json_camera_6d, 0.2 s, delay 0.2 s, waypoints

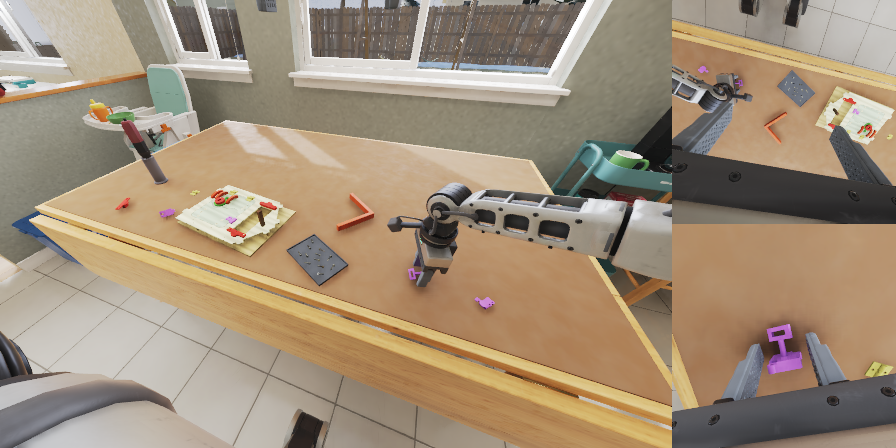R 204 116 544, 0 73 68, 11 -68 73, 49. L -10 -203 197, 0 74 67, -94 -22 25, 110. Base. Head 20 42. Camera 470, 0 -74 -67
{"right": {"position": [0.204, 0.116, 0.544], "rotation": [-0.994, -0.071, 0.079, 0.106, -0.676, 0.730], "gripper": 0.049}, "left": {"position": [-0.010, -0.203, 0.197], "rotation": [-0.333, 0.633, -0.699, -0.943, -0.220, 0.250], "gripper": 0.110}, "base": [0.000, 0.000, 0.000], "head": [0.342, 0.732]}

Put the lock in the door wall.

{"right": {"position": [0.204, 0.121, 0.549], "rotation": [-0.994, -0.070, 0.079, 0.105, -0.678, 0.728], "gripper": 0.046}, "left": {"position": [-0.009, -0.203, 0.197], "rotation": [-0.342, 0.630, -0.697, -0.940, -0.226, 0.256], "gripper": 0.110}, "base": [0.000, 0.000, 0.000], "head": [0.342, 0.732]}
